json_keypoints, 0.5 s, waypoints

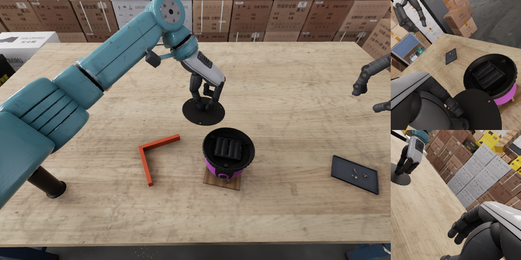R 478 -346 254, 19 9 -98, 89 41 21, 29, tips 15 25 124, 24 69 125, 6 69 125. L 560 -25 156, -7 6 -100, 15 99 5, 0, tips 15 -36 124, 16 -55 125, 7 -45 64. Base. Head 0 50. Camera 186 0 500, 64 0 -77, 0 -100 0
{"right": {"points": [455.2, -356.1, 371.3, 455.7, -355.6, 248.8, 499.6, -335.4, 258.9], "thumb": [14.7, 24.8, 124.5], "index": [23.8, 69.1, 125.5], "middle": [6.4, 69.2, 125.4]}, "left": {"points": [569.2, -32.6, 275.9, 561.9, -15.0, 157.0, 558.8, -34.7, 155.9], "thumb": [15.1, -36.2, 123.9], "index": [16.4, -54.7, 125.2], "middle": [6.6, -45.0, 64.4]}, "base": [0.0, 0.0, 0.000], "head": [0.001, 0.871]}

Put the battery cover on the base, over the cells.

{"right": {"points": [455.4, -356.0, 371.3, 455.8, -355.5, 248.7, 499.8, -335.2, 259.0], "thumb": [14.8, 25.0, 124.4], "index": [23.9, 68.5, 125.6], "middle": [6.3, 68.6, 125.4]}, "left": {"points": [558.0, -64.3, 269.9, 560.2, -54.9, 149.9, 556.0, -74.5, 149.9], "thumb": [15.9, -42.5, 122.1], "index": [17.1, -48.5, 123.1], "middle": [6.5, -44.5, 64.3]}}
